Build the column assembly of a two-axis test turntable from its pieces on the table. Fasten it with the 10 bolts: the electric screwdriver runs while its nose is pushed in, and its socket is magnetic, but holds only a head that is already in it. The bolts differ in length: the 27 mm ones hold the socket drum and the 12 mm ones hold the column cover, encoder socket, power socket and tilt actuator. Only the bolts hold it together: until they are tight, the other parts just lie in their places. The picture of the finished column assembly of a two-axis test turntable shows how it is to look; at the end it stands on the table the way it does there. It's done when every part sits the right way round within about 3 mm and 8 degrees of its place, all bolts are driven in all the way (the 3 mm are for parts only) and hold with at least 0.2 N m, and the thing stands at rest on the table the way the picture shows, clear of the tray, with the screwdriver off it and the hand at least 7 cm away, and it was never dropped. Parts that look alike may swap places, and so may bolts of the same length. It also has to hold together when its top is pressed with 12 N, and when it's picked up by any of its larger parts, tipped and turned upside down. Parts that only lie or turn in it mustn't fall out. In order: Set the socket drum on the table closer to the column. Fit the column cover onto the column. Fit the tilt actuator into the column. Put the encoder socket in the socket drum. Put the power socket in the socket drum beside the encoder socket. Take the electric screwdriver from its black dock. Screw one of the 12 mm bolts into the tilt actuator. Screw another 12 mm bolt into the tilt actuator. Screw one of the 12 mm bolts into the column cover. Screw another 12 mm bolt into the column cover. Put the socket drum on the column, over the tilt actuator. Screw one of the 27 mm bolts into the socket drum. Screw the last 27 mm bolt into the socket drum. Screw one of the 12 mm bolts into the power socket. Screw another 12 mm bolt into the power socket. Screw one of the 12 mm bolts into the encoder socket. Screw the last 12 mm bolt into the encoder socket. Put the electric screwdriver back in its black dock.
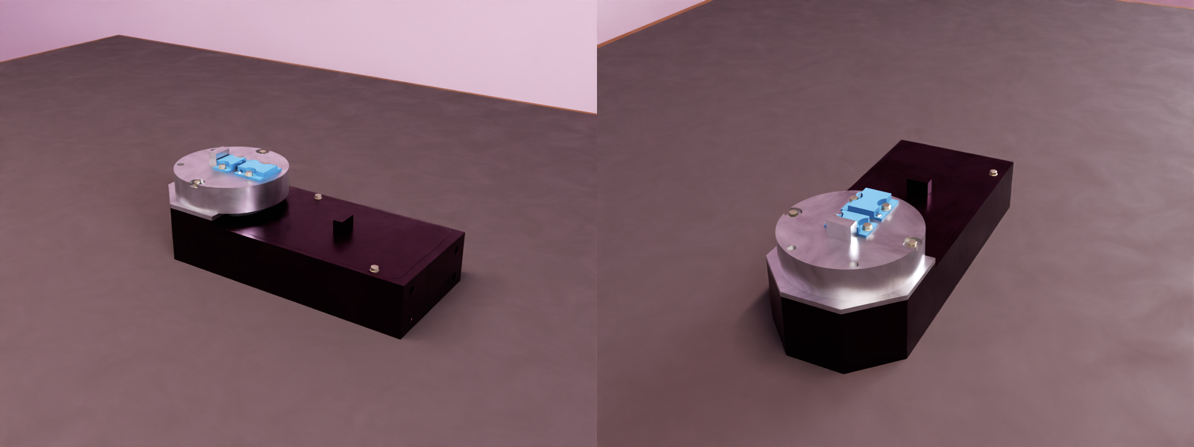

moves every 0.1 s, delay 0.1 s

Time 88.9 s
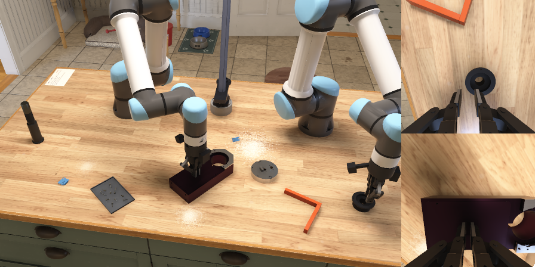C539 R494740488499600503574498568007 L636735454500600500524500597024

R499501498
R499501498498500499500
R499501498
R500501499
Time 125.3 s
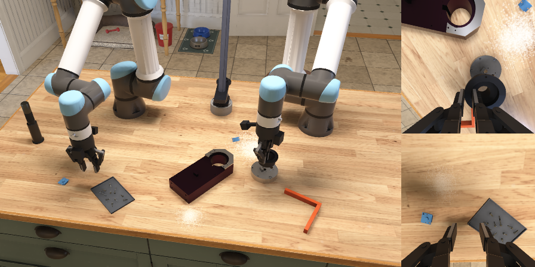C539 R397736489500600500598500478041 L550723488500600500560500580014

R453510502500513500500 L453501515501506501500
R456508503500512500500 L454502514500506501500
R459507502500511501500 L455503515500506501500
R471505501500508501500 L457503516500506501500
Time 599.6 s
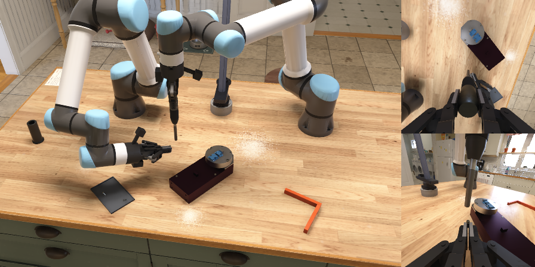C539 R469729508590522538541493409002 L476682512499600500501500400030

R508500503
R503501501501500500500
hold
R500500501
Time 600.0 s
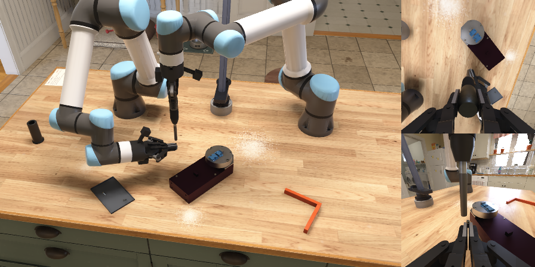C539 R473728510592518535536500407002 L476682512500600500501500400030

hold
hold
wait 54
L500500499
L500503497
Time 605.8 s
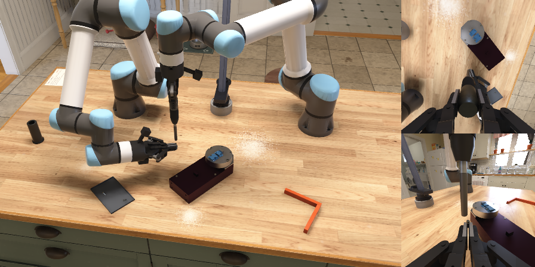C539 R473728510592518535536501407002 L476682512499600500501500400030

L500505495
L500505496
L500503498
L500502499
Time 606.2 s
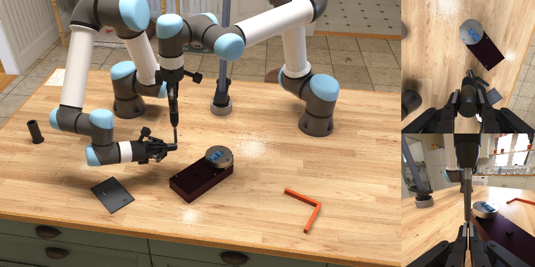C539 R473728510592518535536501407002 L476684511500600500501500400030

L500501499
hold
L501500500
L501500501
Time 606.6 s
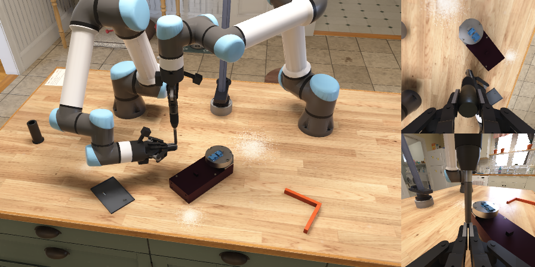C539 R473728510592518535536501407002 L476685510499600500501500400030

R500499500
L500501501
L500501500500496500500
L500502499500488500500
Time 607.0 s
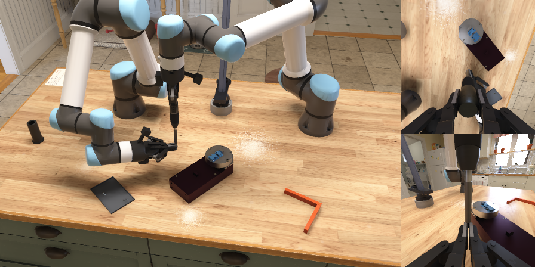C539 R473728510592518535536501407002 L476685511499600500502500400030

L500502499500482500500
L500502499500481499500
L500501499500481499500
R500499500 L501501499500481500500
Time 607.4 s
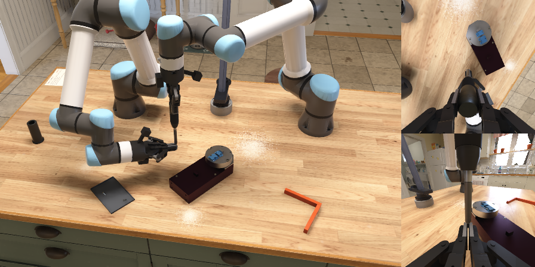C539 R473728510592518535536501407002 L476685510499600500524500403030

L501501500500481500500
L501502501499481499500
L500502502499481499500
L500502501500481499500
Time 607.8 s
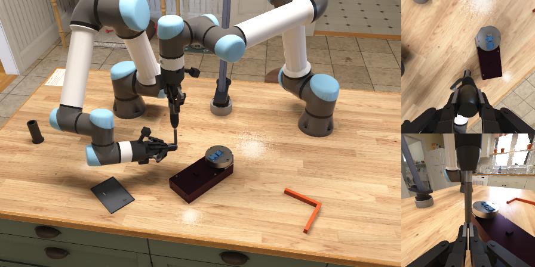C539 R473728510592518535536501407002 L476685511499600500554500416030

L499502500500481499500
L499502500500481500500
L499501500500481500500
L500501500500481500500
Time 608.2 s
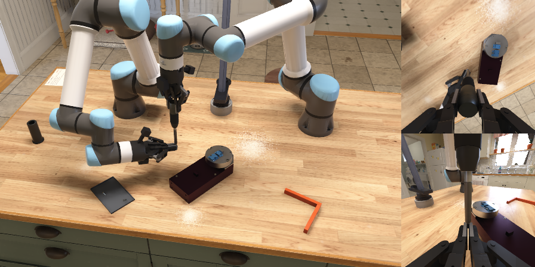C539 R473728510592518535536501407002 L476685511499600500576500435030

L500502500500481500500
L500501500500481500500
L500501500500481500500
L500502501500481500500
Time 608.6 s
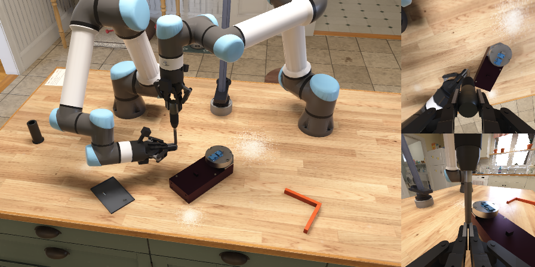C539 R473728510592518535536501407002 L476685511500600500592500460030

L500502501500481500500
L499501500500481500500
L499501500500481500500
L499501500500481500500
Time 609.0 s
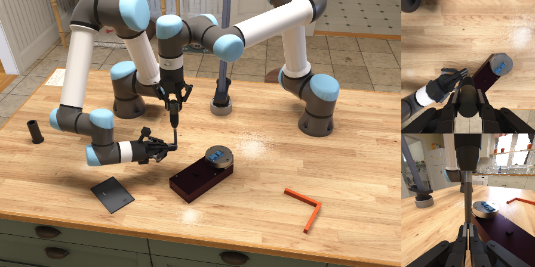C539 R473728510592518535536501407001 L476685511500600500599500488030

L500501500500481500500
L500501500500481500500
L500501501500486500500
L500502501500497500500
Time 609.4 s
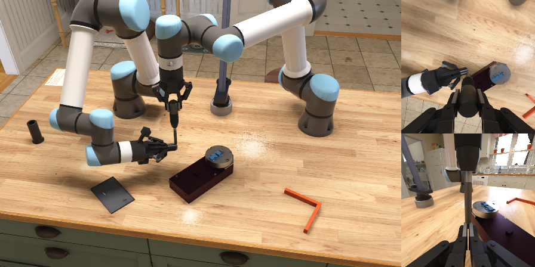C539 R473728510592518535536501407001 L476685511500600500599500516030

L501502500500503500500
L501501500500503500500
L500501500
hold
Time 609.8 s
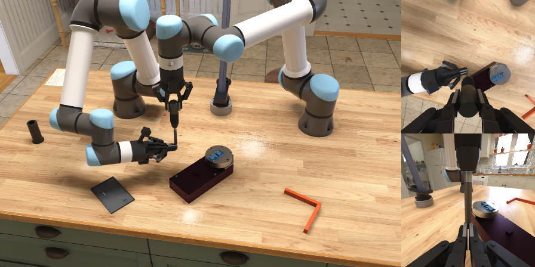C539 R473728510592518535536501407002 L476685511500600500599500515030

hold
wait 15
L500501500500503500500
L500501500500511500500
L500500500500517500500
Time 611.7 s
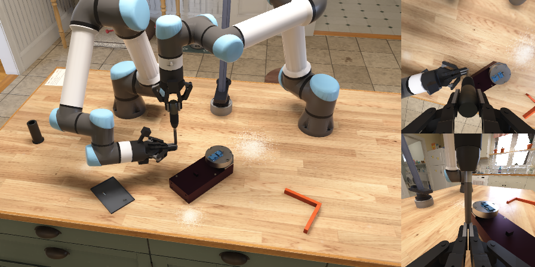C539 R473728510592518535536501407002 L476685511500600500599500511030

L501500500500519500500
L501500500500520500500
L501500500500520500500
L500500500500519499500
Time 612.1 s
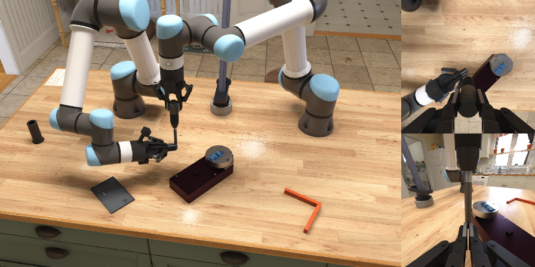C539 R473728510592518535536501407002 L476685511499600500598501482030

L500500500500519499500
L500500500500519500500
L500500500500519500500
L500500500500519500500
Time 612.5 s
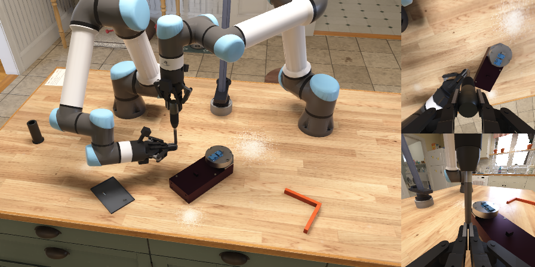C539 R473728510592518535536501407002 L476685511499600500589501454030

L500500500500519500500
L500500499500519500500
L500500499500519500500
L500499500500518500500
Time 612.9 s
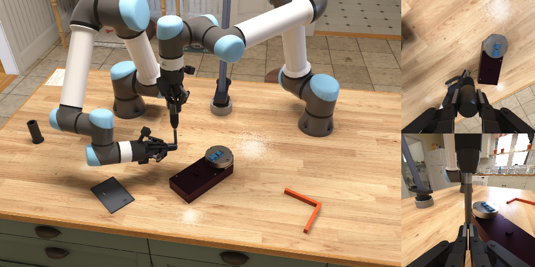C539 R473728510592518535536501407002 L476685510499600500572501430030

L500499500499518500500
L500500500500519499500
L500500500500519499500
L500500500500515500500
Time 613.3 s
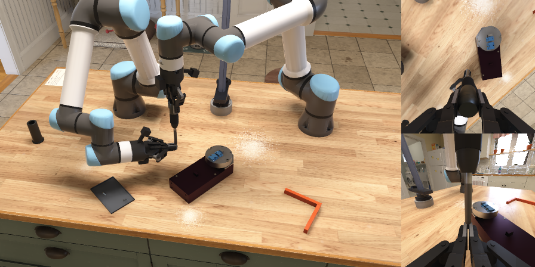C539 R473728510592518535536501407001 L476685510500600500549500413030

L500500500500505500500
L500500500500497500500
hold
hold
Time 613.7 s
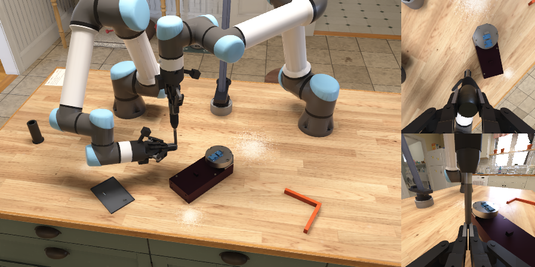C539 R473728510592518535536501407002 L476685510499600500543500410030

hold
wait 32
R500500500500500500514
R500500500500500500504
R498499499 L501497500
